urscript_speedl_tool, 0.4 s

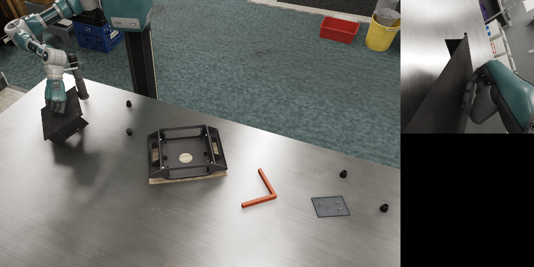R -566 910 1013, -26 95 -19, 40 -7 -91, 0, tips 17 36 106, 19 54 109, 7 45 63, -10 43 56, -22 42 51. Base. Camera 1010, 0 71 70, 100 -1 0

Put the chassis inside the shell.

speedl(in_tool([-0.095, -0.001, 0.032, -0.01, -0.18, 0.00]), a=5)
rq_move(255)
set_thumb([0.000, 0.000, 0.000])
set_index([0.000, 0.000, 0.000])
set_middle([0.000, 0.000, 0.000])
set_ring([0.000, 0.000, 0.000])
set_little([0.000, 0.000, 0.000])
set_base([0.000, 0.000, 0.000])
